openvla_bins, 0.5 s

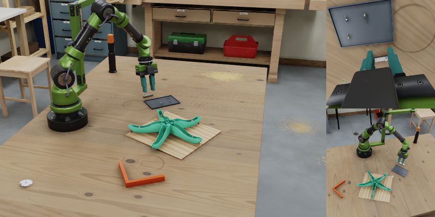R -69 -94 1929, 10 96 27, -87 22 -44, 32. Camera 809, -1 -90 -44

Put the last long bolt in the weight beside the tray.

146 136 111 190 114 158 87
